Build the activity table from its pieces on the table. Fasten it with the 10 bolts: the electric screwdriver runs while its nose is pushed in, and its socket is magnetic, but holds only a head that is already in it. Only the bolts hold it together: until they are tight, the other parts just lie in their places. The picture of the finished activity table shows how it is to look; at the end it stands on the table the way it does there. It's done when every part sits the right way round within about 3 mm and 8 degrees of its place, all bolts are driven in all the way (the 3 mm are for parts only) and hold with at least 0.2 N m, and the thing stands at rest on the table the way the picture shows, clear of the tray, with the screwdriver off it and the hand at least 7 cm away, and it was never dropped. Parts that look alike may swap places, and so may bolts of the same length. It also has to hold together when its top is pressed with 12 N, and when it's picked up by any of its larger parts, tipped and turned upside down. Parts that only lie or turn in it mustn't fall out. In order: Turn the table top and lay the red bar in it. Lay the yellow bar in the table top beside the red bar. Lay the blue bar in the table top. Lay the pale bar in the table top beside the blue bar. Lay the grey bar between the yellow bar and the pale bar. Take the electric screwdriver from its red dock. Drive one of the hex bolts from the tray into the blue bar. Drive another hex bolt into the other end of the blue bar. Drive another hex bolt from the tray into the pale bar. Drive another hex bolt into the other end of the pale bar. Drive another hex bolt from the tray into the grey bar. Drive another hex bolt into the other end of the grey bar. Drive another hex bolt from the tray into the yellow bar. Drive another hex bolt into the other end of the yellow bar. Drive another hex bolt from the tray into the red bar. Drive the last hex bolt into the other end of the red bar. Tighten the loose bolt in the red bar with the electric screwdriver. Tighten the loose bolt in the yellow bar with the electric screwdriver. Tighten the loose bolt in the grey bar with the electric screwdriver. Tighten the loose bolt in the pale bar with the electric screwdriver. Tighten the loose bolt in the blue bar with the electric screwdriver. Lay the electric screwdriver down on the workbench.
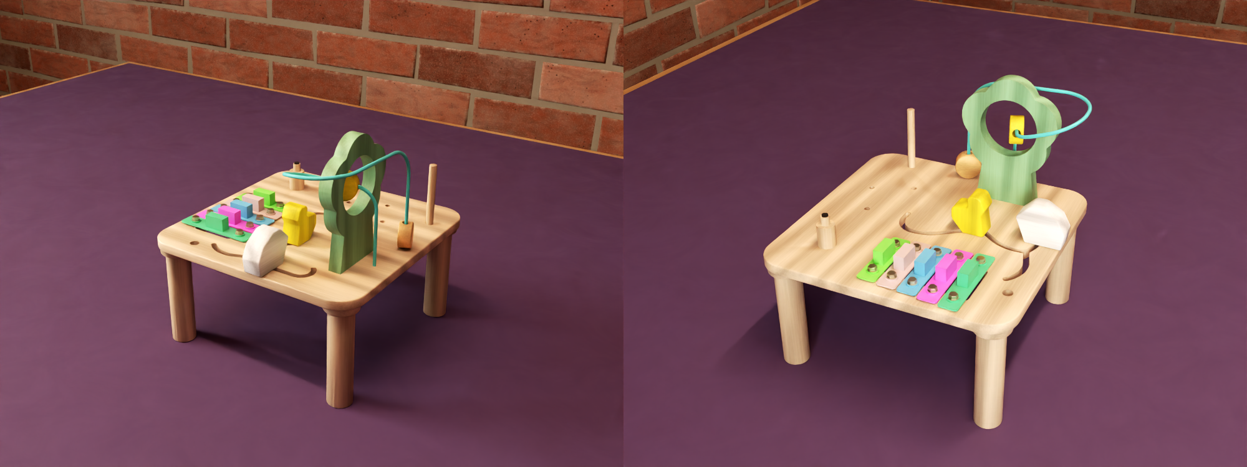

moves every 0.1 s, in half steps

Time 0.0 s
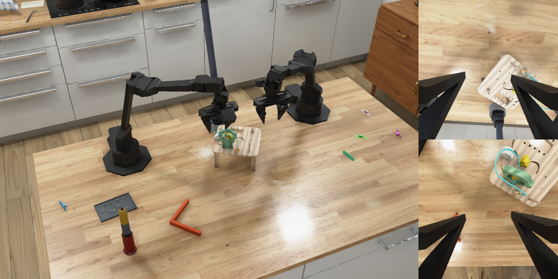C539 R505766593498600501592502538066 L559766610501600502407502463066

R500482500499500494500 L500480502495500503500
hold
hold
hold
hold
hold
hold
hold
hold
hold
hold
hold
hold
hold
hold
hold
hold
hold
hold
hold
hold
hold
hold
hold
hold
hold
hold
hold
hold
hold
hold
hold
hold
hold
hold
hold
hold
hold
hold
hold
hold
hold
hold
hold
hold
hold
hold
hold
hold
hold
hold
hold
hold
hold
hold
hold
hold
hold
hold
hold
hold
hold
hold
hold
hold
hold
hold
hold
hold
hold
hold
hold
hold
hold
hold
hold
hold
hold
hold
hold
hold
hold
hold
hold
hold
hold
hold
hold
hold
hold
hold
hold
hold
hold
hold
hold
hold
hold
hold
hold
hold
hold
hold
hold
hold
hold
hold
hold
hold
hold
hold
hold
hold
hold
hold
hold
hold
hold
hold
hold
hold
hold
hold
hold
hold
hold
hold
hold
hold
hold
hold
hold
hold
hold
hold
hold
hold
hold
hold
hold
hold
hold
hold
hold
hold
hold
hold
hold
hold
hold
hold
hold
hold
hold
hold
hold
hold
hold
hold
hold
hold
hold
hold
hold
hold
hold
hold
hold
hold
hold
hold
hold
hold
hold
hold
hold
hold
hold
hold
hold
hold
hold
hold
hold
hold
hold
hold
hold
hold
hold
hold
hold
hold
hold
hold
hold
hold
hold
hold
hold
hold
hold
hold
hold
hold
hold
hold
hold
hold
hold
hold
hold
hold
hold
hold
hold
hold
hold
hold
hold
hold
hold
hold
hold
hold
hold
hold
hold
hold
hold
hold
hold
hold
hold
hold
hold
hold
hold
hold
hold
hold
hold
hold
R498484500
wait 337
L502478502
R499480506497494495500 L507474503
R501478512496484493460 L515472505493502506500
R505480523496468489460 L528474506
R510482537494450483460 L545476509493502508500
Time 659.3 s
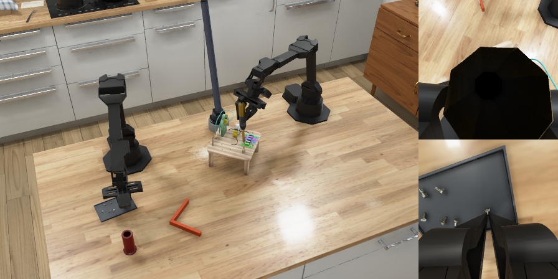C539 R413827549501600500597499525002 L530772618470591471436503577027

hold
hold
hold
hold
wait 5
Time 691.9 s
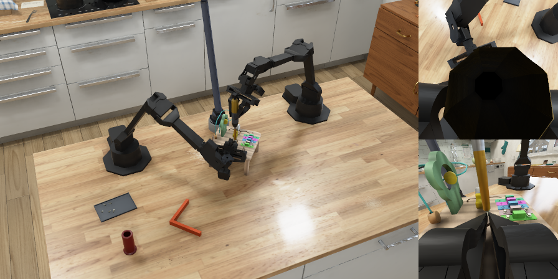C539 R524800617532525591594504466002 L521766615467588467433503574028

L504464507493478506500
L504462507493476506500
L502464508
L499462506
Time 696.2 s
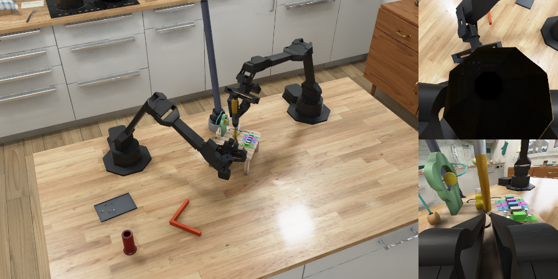C539 R524799617532525591594504466011 L522766615473589463424504565028

hold
hold
R504478491 L496462501
R503470487496502493500 L491460498
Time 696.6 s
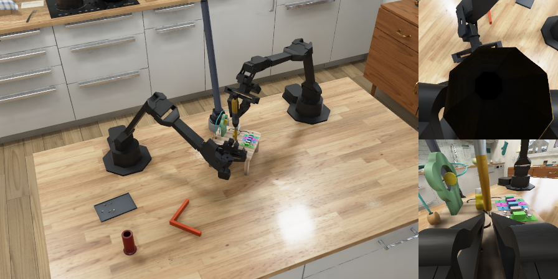C539 R524799617532525591594504466009 L522767615473589463424504565028

R500462482 L489458496
R493460477497502495500 L489456494
R484458473498504498500 L493458495493502508500
R473460467495508505500 L499460494495504507500
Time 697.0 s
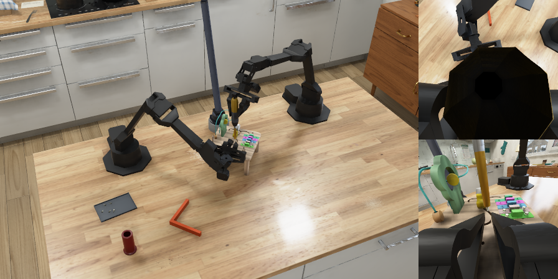C539 R522798615533525591593505465009 L521765614472589462424504565028

R457464462493514516500 L503460493495506507500
R438470458491522526500 L511458492495506507500
R422472451489532535500 L519456492495506505500
R403478445487540544500 L526454499495506505500
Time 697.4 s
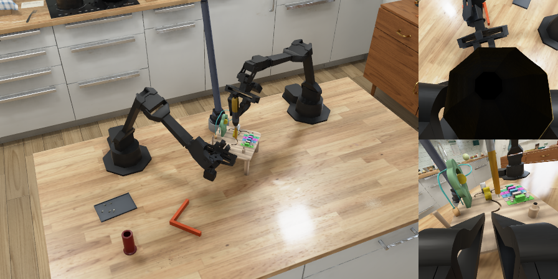C539 R513797608538534586586520454009 L522765614472589465427503568028

R390484442486546552500 L534450505495506507500
R381490439487550556500 L541450512495508507500
R377494440487552556500 L547450510
R375496439489554553500 L551454510494506509500
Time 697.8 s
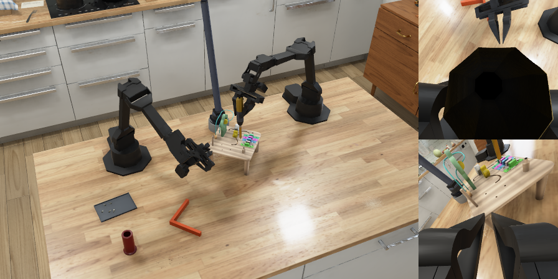C539 R494798599545552572560542432009 L527765615471590467429503571028

R375498439491556553500 L553460509493506508500
R374502437491558553500 L553462509493508508500
R374504437493560553500 L552464512493508508500
R374508437492560551500 L547468510494506509500
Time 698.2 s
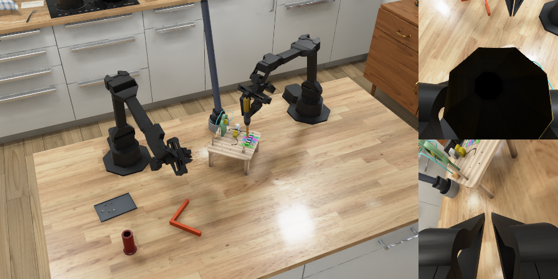C539 R475800589546569556521553418009 L535766616470590470433502574028

R376510436492562549500 L541470510494506509500
R378514436491562547500 L532472506495506507500
R378516436493564546500 L521472504495506507500
R376516436493564544500 L513470503493504508500
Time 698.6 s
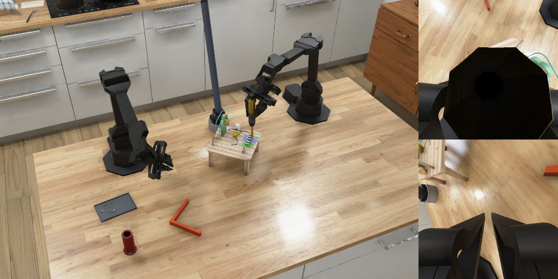C539 R456803579542582539477551417009 L539768617469591473435501576028

R374516437493566542500 L509468504
R374518437493566542500 L507464503
R374518437492568540500 L506462501
R373518433492568539500 L506462501
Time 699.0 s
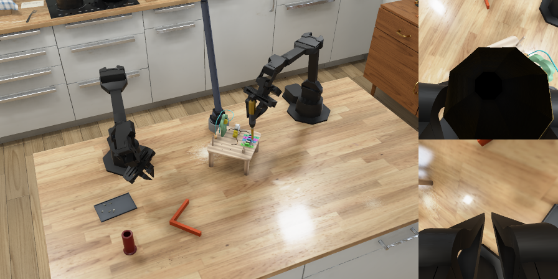C539 R436807570533592523438539432009 L539770618468591473436501577028

R373518429489568537500
R371522429489566537500
R371526429489566535500
R373526429489566535500
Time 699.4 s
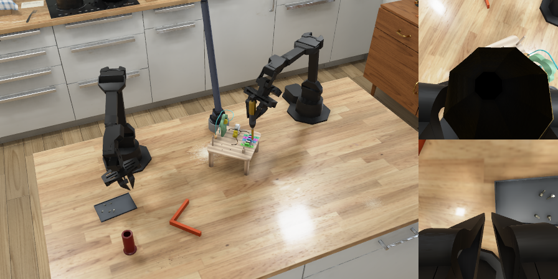C539 R416812560520597510411522460009 L540770618468591473436501577028

R376524428489564533500
R385522430488558529500
R397522436487550525500
R415520446488540521500
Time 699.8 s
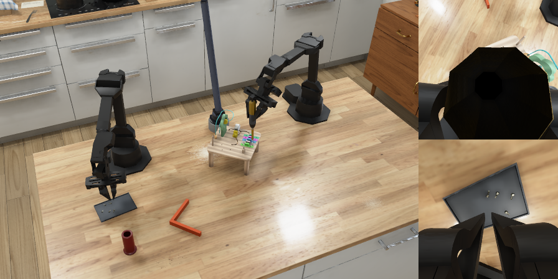C539 R399817551506600502401506489009 L540770618468591473436501577028

R434520459491530516500
R456522475494520509500
R473524487497512505500
R484522493
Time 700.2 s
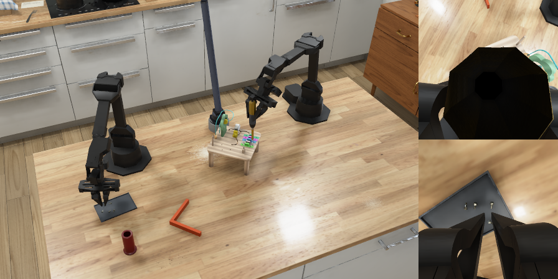C539 R393821548501600500400501500009 L540770618468591473436501577028

R489518498498502502500
R494512499
R494506499
R496502499
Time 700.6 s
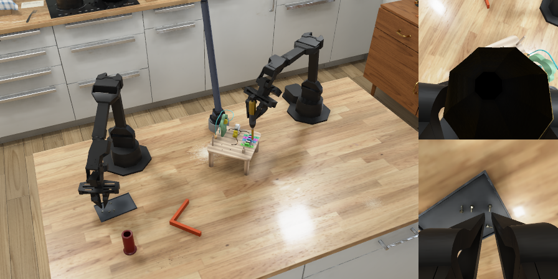C539 R392823548500600500400500500009 L540770618468591473436501577028

hold
hold
hold
hold
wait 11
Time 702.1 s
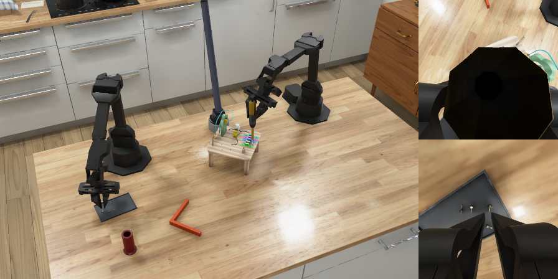C539 R392824548500600500400500500009 L540770618468591473436501577028

hold
hold
hold
hold
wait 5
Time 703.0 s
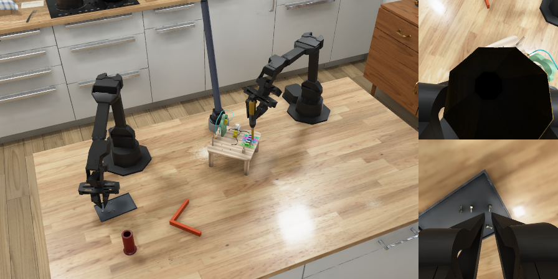C539 R392824548500600500400500500009 L540770618468591473436501577028

hold
hold
hold
hold
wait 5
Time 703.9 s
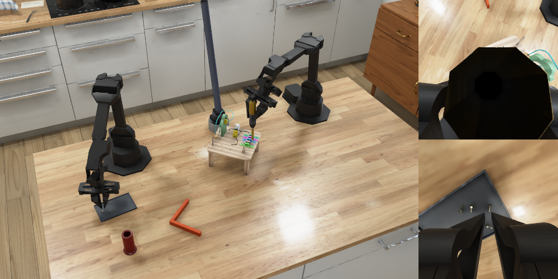C539 R392824548500600500400500500009 L540770618468591473436501577028

hold
hold
hold
hold
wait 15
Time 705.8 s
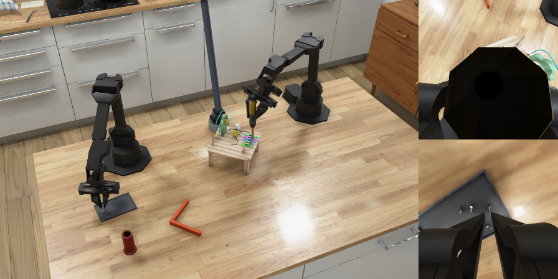C539 R392824548500600500400500500009 L540770618468591473436501577028

hold
hold
hold
hold
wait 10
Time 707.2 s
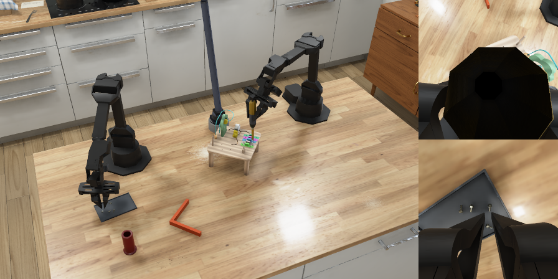C539 R392824548500600500400500500009 L540770618468591473436501577028

hold
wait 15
R497498496 L504458499
R495502497 L506460501
R493508495 L510462500
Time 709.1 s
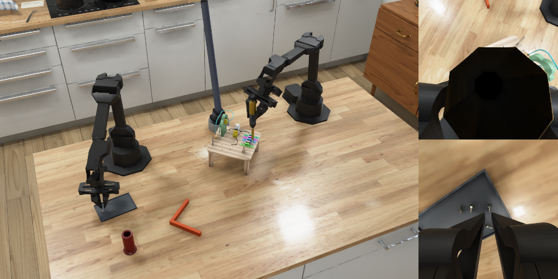C539 R392824548500600500400500500009 L540770618468591473436501577028

R493512495 L513464501
R493512495 L513464501
R495510495 L511462502
R495506495
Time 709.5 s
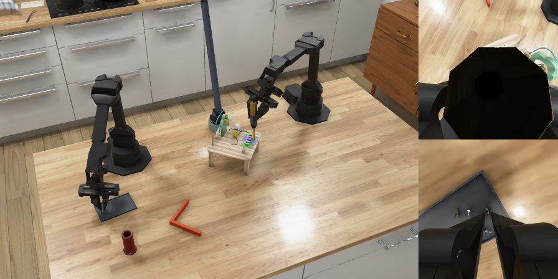C539 R392826547500600500400500500009 L541771618468591473436501577028

hold
R495500497498500500491 L504460501
hold
L504462499
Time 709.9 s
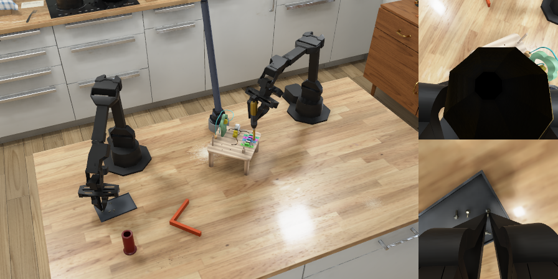C539 R391827547500600500400500500002 L541771618468591473436501577028

L504462497
hold
L504466497
hold
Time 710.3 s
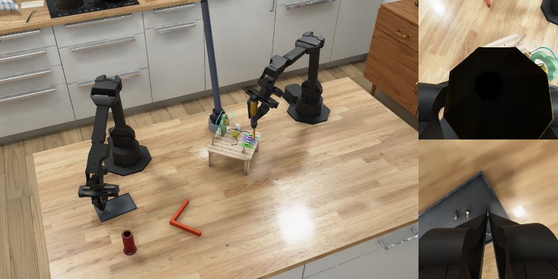C539 R391827547500600500400500500002 L541771618468591472436501577028

L501468496
hold
L501466496
hold
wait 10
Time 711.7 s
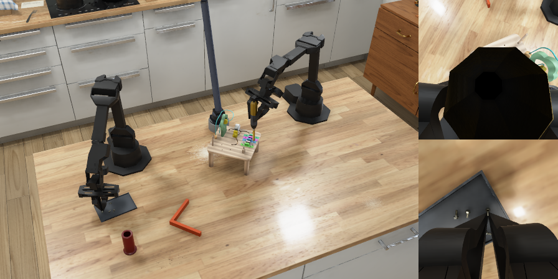C539 R391827547500600500400500500002 L541771618468591472436501577028

hold
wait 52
R497492496
R496482491496500501500
R497470486494500501500 L502468498
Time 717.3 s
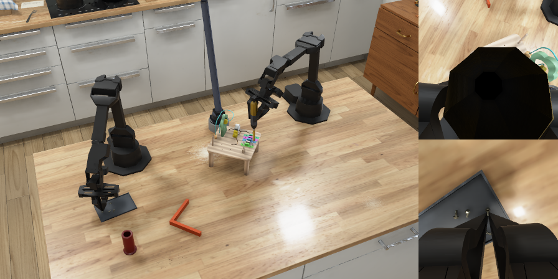C539 R391827548500600500400500500002 L541771618468591472436501577028

R497458486
R501450487492496500500
R512454498494492499500 L500472500
R526462509497484495500 L500474500
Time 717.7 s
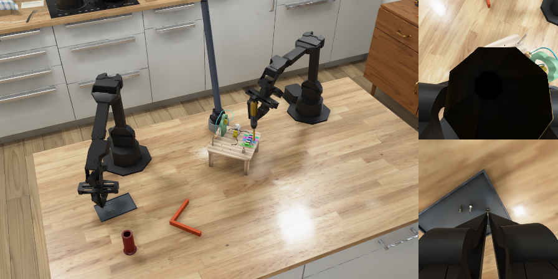C539 R392823548501600500400501499002 L541772618468590472436501577028

R549468518498474490500 L500476500
R572472530499464486500
R593472542500454482500 L500472500
R608472549499446478500 L500472500
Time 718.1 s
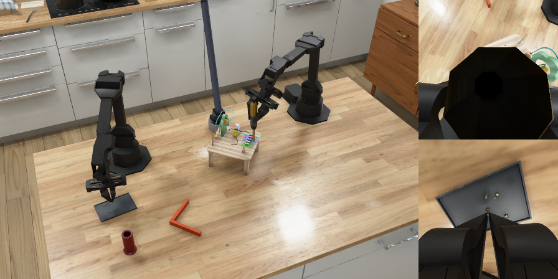C539 R402819553508600503403509479002 L541772618468590472436501576028

R620470554501438473500
R627470557500436471500
R627468561500434469500
R628468565500434469500
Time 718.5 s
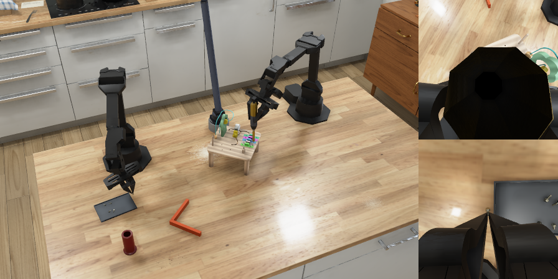C539 R422816563521597510419523447002 L541772618467590472436501576028

R627466567501432467500
R629466567501432465500
R630466563500432463500
R631468560498434462500
